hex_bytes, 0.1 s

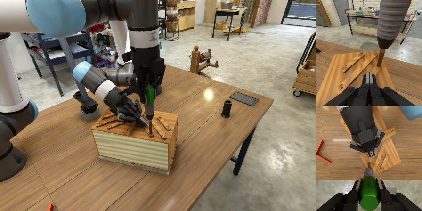R -37 279 466, 0 100 0, 70 0 72, 31. L -73 419 512, 75 57 -33, -41 0 -91, 0. Camera 619, -1 57 82, 100 3 0

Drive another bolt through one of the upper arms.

800800800800800800C05800800800800800800FFF
